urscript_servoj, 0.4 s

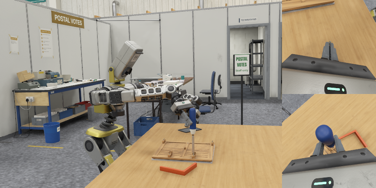R joints 96 29 -92 65 -125 66 -120, 707 -238 208, 70 -20 -69, -28 -96 -1, 33. L joints 66 62 -73 88 -58 74 -85, 450 229 67, -8 -68 -73, -98 19 -7, 2. Torso joints 310. Base. Camera 1326 -1593 529, -56 82 -12, 83 56 -4
servoj([1.6781, 0.5080, -1.5979, 1.1401, -2.1767, 1.1576, -2.0903]) # right
rq_move(179) # right
servoj([1.1577, 1.0744, -1.2746, 1.5333, -1.0166, 1.2889, -1.4813]) # left
rq_move(249) # left
set_torso([0.310])
set_base([0.000, 0.000, 0.0000])

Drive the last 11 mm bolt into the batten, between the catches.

servoj([1.6739, 0.5111, -1.5998, 1.1463, -2.1826, 1.1543, -2.0836]) # right
rq_move(200) # right
servoj([1.0428, 0.9464, -1.2220, 1.4672, -0.7976, 1.1443, -1.5348]) # left
rq_move(244) # left
set_torso([0.313])
